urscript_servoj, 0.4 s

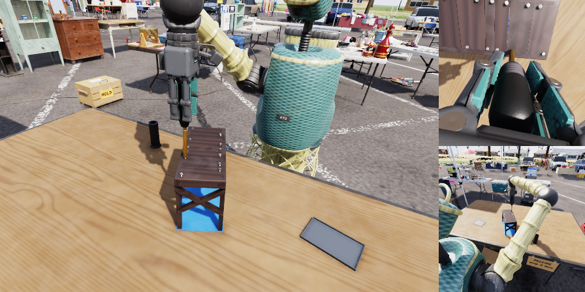R joints 137 26 53 81 -48 -87 116, 799 -143 331, 0 -1 -100, 97 24 0, 33. Torso joints 436. Base. Camera 1244 162 564, -77 -36 -53, -45 89 5
servoj([2.3976, 0.4613, 0.9203, 1.4175, -0.8358, -1.5232, 2.0208])
rq_move(180)
set_torso([0.436])
set_base([0.000, 0.000, 0.0000])

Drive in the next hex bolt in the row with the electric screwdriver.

servoj([2.3938, 0.4624, 0.9180, 1.4230, -0.8372, -1.5151, 2.0225])
rq_move(202)
